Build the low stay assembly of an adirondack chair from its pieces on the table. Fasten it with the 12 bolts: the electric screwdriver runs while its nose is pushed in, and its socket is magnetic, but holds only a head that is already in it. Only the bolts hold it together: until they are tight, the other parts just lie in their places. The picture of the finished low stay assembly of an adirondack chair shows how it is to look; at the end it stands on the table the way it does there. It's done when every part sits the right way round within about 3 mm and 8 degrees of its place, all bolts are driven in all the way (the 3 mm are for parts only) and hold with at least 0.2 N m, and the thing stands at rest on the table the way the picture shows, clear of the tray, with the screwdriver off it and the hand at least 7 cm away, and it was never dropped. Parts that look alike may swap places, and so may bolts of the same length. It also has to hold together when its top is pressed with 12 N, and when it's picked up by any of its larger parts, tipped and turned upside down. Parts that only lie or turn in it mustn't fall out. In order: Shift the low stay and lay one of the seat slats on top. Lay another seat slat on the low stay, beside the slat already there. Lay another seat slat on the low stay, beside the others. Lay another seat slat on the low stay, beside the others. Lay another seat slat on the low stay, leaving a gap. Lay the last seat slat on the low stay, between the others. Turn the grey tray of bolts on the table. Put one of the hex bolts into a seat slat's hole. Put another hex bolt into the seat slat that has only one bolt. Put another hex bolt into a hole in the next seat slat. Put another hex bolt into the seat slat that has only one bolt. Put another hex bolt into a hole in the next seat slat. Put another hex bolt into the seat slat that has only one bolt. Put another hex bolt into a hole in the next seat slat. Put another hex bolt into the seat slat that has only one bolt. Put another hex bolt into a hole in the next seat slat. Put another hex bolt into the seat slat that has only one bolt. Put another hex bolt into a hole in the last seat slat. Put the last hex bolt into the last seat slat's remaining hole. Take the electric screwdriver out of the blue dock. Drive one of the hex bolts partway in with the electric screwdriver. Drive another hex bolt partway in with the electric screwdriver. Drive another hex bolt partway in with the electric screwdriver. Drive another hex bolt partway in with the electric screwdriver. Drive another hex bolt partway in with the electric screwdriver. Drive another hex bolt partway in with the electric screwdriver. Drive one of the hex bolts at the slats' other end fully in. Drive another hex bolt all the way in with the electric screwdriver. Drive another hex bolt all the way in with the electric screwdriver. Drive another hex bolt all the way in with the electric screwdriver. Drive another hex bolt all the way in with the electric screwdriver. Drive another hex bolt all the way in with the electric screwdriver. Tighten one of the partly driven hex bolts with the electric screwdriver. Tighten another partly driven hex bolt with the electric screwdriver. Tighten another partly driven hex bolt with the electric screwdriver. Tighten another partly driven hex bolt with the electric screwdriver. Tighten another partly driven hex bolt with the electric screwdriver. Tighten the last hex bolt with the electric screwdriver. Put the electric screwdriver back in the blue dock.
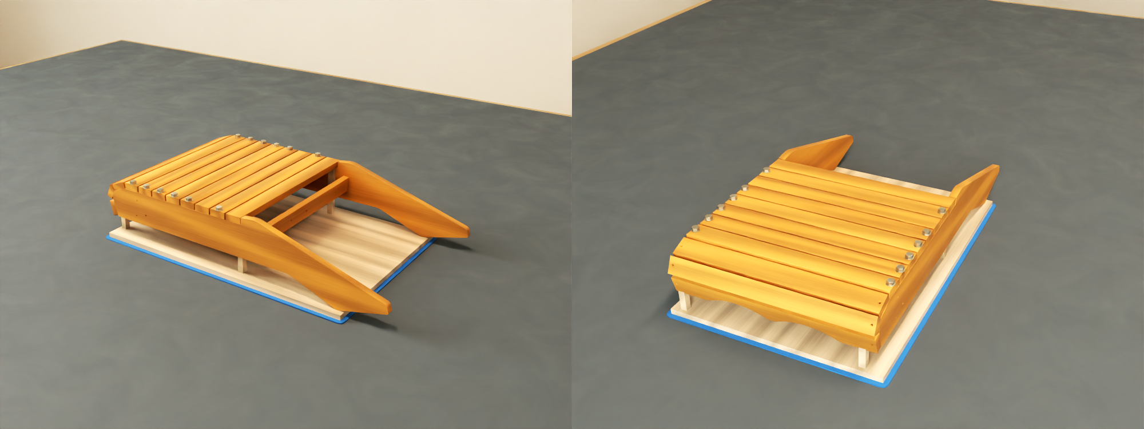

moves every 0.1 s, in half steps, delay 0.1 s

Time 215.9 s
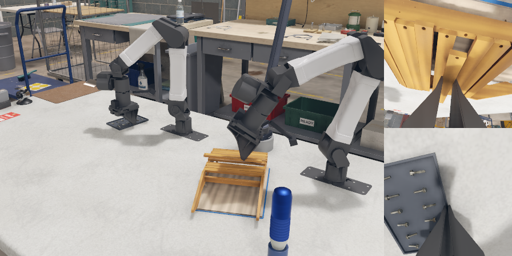C523 R439655634499600501568502427002 L534636515450585514476501403015

R486498501504514502500 L513504493
R486498499504520502500 L512504495
R488498497504526500500 L508504497
R487498495502532502500 L506502497
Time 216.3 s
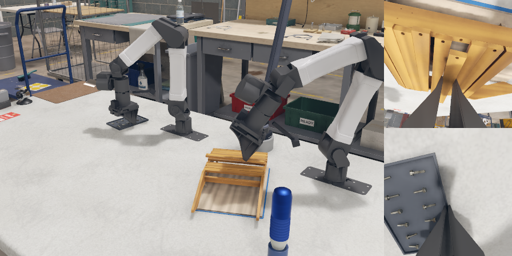C523 R438655634500600502567502426003 L536637514449585513476501403015

R489498495502538500500
R489498493502544500500 L504502500502502502500
R489498493502550500500
R489498493502556500500
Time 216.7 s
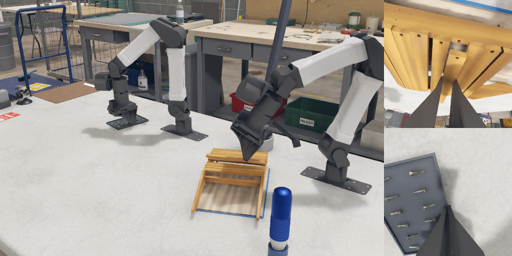C523 R438655633501600502559501420003 L536636514449585513476501403015

R489498493502562500500
R487498493502568502500
R485498493502570502500
R483498494502574502500
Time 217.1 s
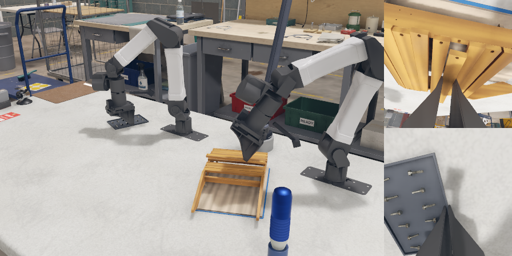C523 R437655633501600502546501411003 L536636514449585513476501403015

R481498496502574502500
R479500496502576502500
R478500498502574502500
R478500498502570502500
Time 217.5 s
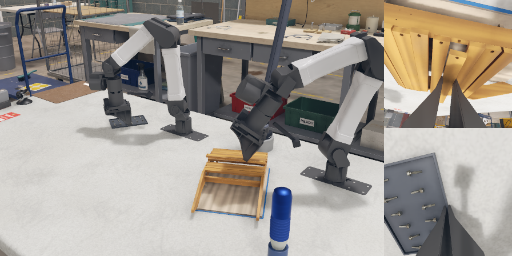C523 R434655632501600502524502403003 L536636514449585513476501403015

R480500498502564500500
R480500500500560500500
R480500500500556500500
R482500502500552500500
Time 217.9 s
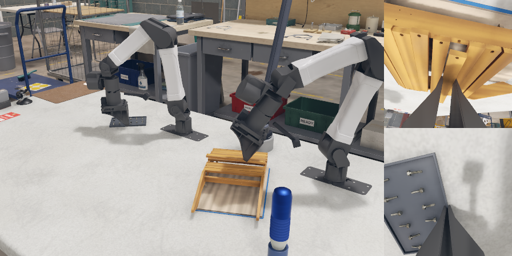C523 R432655631501600502502502400003 L536636514449585513476501403015

R484500504500548500500
R484500504500544500500
R484500504500540500500
R484500504500536500500
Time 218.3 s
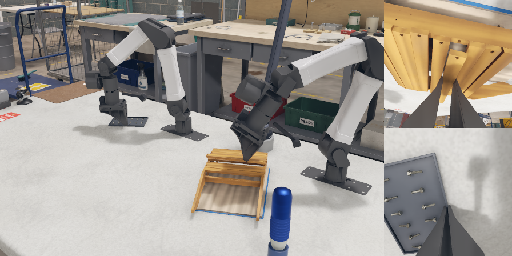C523 R431655631502600502487502401002 L536636514449585513476501403015

R484502504500530502500
R486502503500528502500
R486502503
R486502503
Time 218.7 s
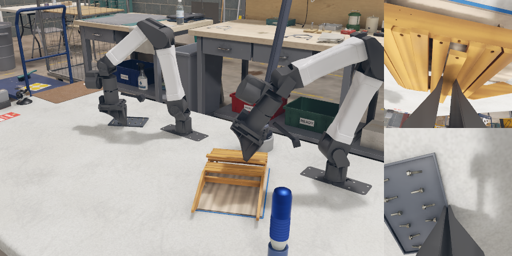C523 R430655631502600502479502402003 L536637514449585513476501403015

hold
hold
R488502505500516502500
hold
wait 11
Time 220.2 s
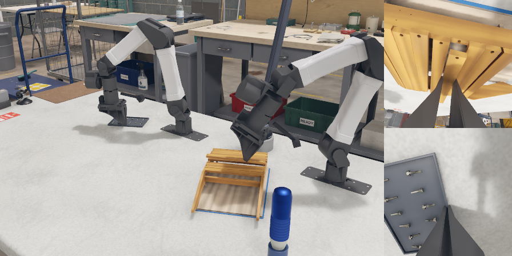C523 R429655631502600502478502403003 L536637514449585513476501403015

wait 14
L502502502
L492496505500500500500
L483492508500498498500
L481490510
L481490510500498496500
L492492505502500500500
L508498499502502500500
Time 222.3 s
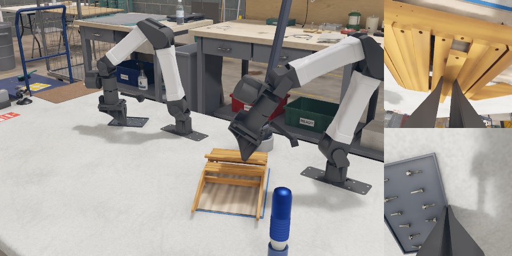C523 R429655631501600502478502403003 L534636515450586514475501403015

L516502494
L519502494
L519504494502502500500
L522508496
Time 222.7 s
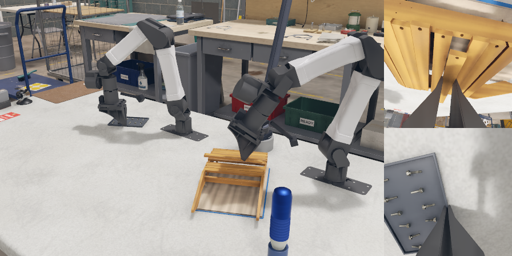C523 R429655631501600502478502403002 L534636514449585513476501403015

L520510498502502498500
L518510500
hold
hold
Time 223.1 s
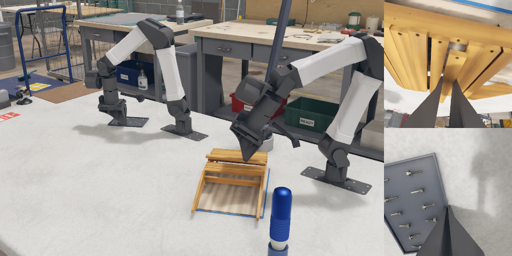C523 R429655631501600502478502403002 L536637513450585513476501403015

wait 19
L501500506502500498500
L489492509502498498500
L481488514
L479488514
L487488509500500500500
L504494502500502502500
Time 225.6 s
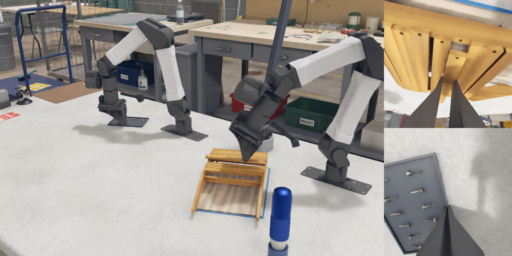C523 R429655631501600502477502403002 L534637515451586514476502403015

L516500494
L519502492
L521504492
L521508492
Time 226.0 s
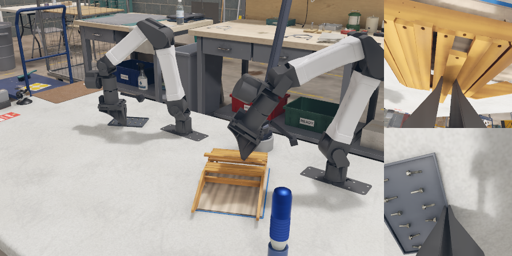C523 R429655631501600502477502403002 L535636515449585514476502403015

L519510494
L518508496
hold
L514504501502502500500
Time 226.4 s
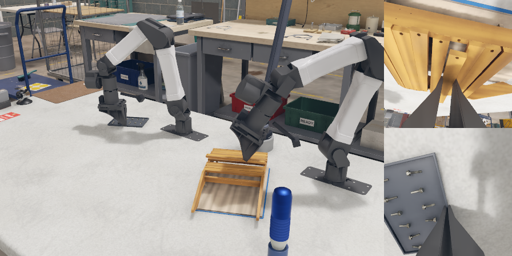C523 R429655631501600502477502403002 L536636513449585513476501403015

hold
L512506503
hold
hold
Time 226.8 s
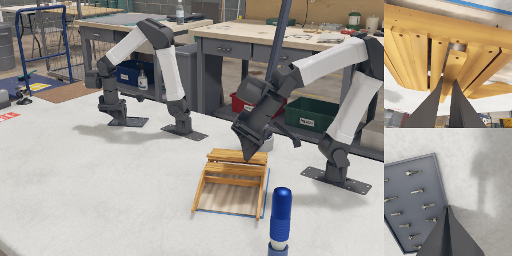C523 R429655631501600502477502403002 L536636513449585513476501403015

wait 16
L506504501
L494498505502498500500
L483492508
L477492510
L471490513
L471486513500498502500
L479486508
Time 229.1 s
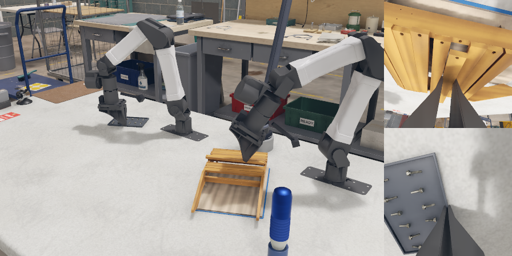C523 R429655631501600502477502403002 L535637515451586514476502403015

L494492501500500504500
L508498495500502504500
L511500491
L513500491
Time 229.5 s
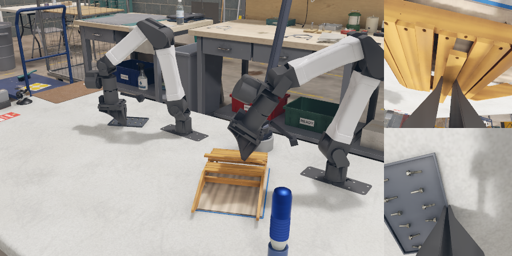C523 R429655631501600502477502403002 L534636515450586514476502403015

L515504492500502504500
L514506495
hold
L508506499502502502500
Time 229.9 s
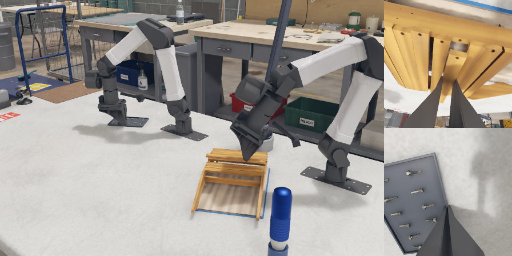C523 R429655631501600502477502403002 L536637514450585514476502403015

L506502499
hold
hold
hold
hold
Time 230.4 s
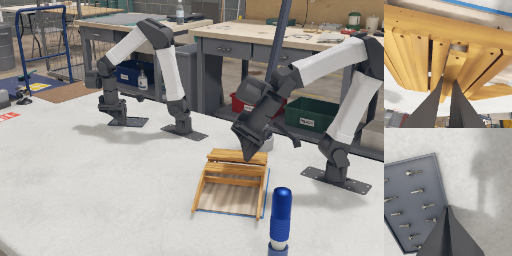C523 R429655631501600502477502403002 L536637514449585514476502403015

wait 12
L504504502
L502508502502500498500
L502512502501500494500
L502516502501500492500
L502518502
L502516502501500492500
hold
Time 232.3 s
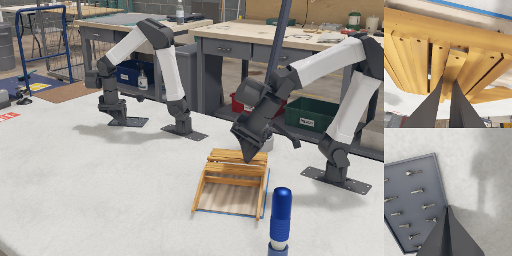C523 R429655631501600502477502403002 L536638514452586514476503403015

L500506500
hold
L500504500
hold
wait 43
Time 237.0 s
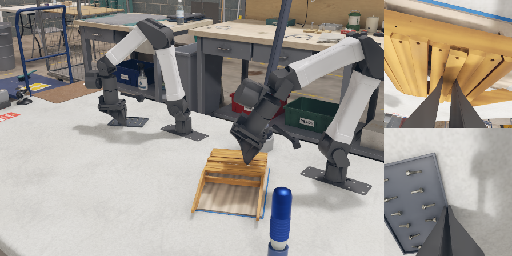C523 R429655631501600502477502403002 L536639514453587514476503403015

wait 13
R490502505500512502515 L500504500502500498514
R490502505500512502511 L500502500502500500504
L500500500
L500500502500500500500
hold
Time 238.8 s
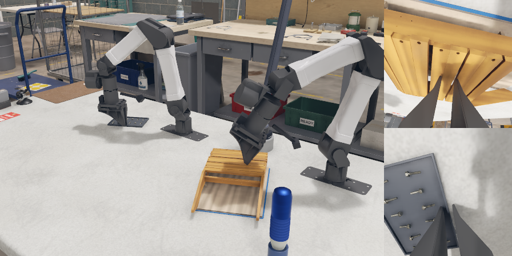C523 R429655631501600502474502403013 L536639514452587515476503403019

R494488505502504502500 L500492500500500504500
R499470506502500502506 L500484500499500508500
R507452507502502502500 L498478500499500510500
R513434511500506502521 L498474500499500512500
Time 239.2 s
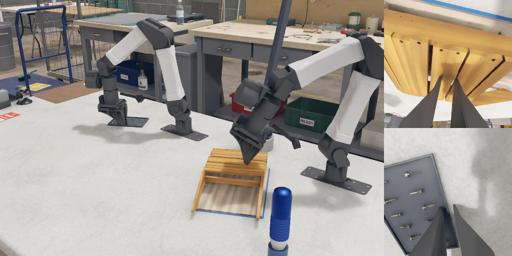C523 R429654631502600502474502403019 L536638514452586515476503403019

R526420517500516504500 L504472500501502506500
R539410526499526506525 L514468497502504500500
R553418531498534504500 L529456491503506492500
R565434530496538502513 L545432483503508488500
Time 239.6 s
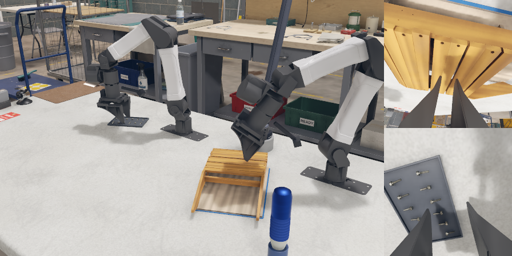C523 R431647633501600502470502405062 L537636514449585514476502403019

R559452522496534502500 L552412475
R542468514498526502500 L557402472503506494500
R527482505498516502500 L550414477502504498500
R518492496 L532434483502502502500
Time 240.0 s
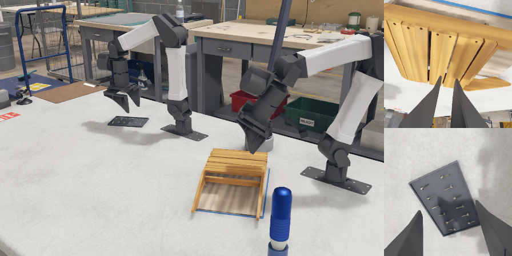C523 R439639638499600502456502410075 L540627510452586514476503403019

L517456492502502504500
hold
hold
hold
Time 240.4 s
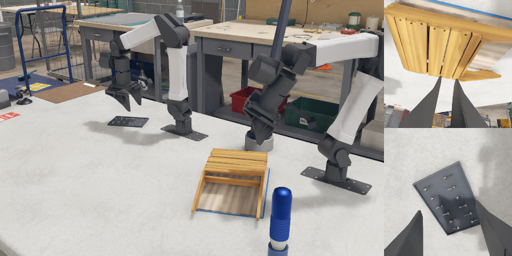C523 R439639639499600503454502411075 L544620507452586514477503403019

hold
hold
hold
hold
hold
hold
hold
hold
hold
hold
hold
hold
hold
hold
hold
hold
hold
R509498493
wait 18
R509498493496506500497
R504500496498518504500
R496502496501534508487
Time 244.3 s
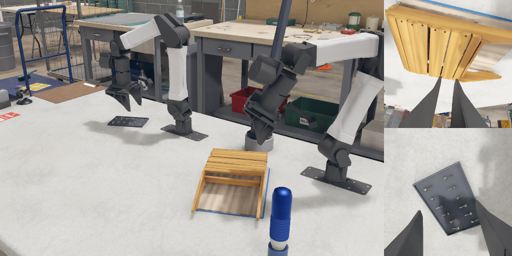C523 R440639639499600503454502411075 L544620507452587515476503403019

R491510495501558510500
R485516493501580514487
R483522492499600514500
R479528494500616516486
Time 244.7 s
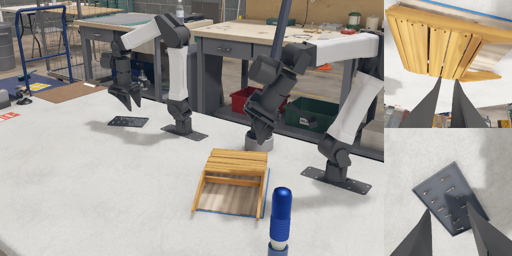C523 R439640638498600503441501419049 L544620507452587514476503403019

R478528496498622516500
R476528500498626516487
R476526504498622516500
R477524508498616516490
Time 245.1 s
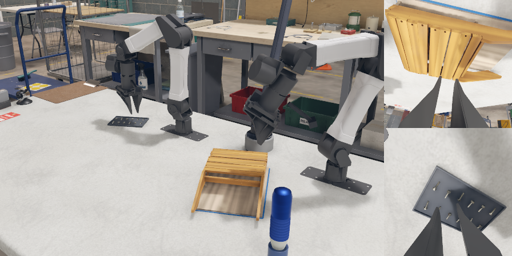C523 R439644637496600504410498456022 L544620507452587514476503403019

R479522510497602514500
R483518512497586512500
R487514511
R491510511
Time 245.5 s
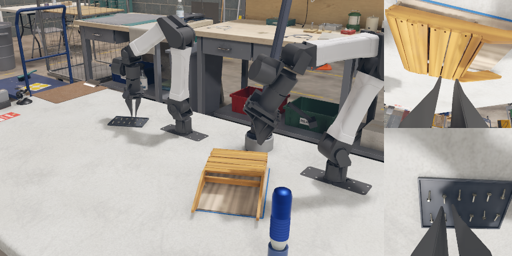C523 R438648638495600505400495500012 L544620507452587514476503403019

R501516510498518504500
R509524511496506500503
R513526511496500498500
R515528509494500497496
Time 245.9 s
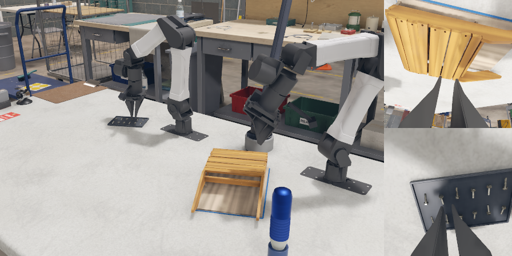C523 R438650640495600506401494514013 L544620507452587514476503403019

hold
hold
hold
hold
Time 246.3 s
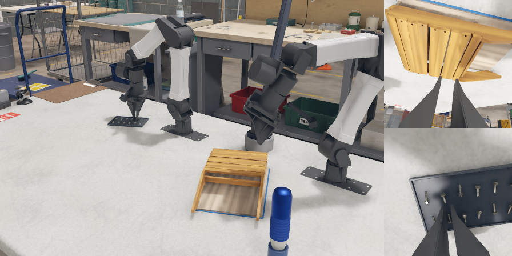C523 R439652641496600505401495514009 L544620507452587514476503403019

hold
hold
hold
L498484500500502504500
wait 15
R504508496498500500500
R497504494498504500500
R491498493500506502500
R493498493500502502500
R495500492500496500500
R499510490498494496500
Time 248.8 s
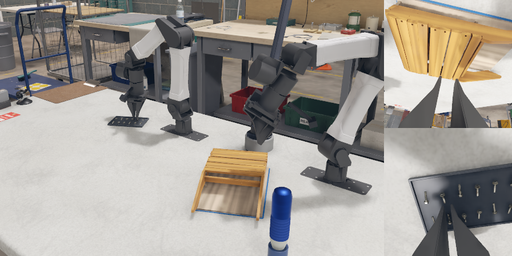C523 R439652641496600505401495515009 L544620507452587514476503403019

R503520488493494493500
R507524487493496489500
R509526489491496489500
R507522489493496491500
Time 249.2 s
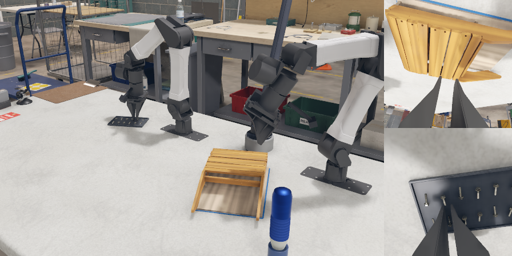C523 R439653640498600504401497514009 L544620507452587514476503403019

hold
hold
hold
hold
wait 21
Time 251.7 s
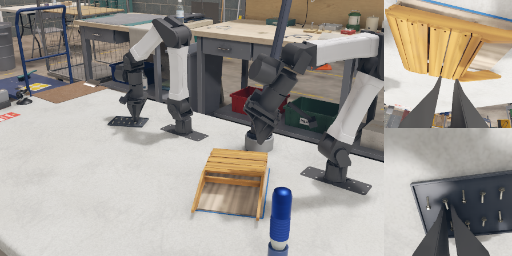C523 R439654640500600502401500514009 L544620507452586514476503403019

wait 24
R503512494498496496491
L480486502503488506500
L456486504507468509500
L421486514518442514500
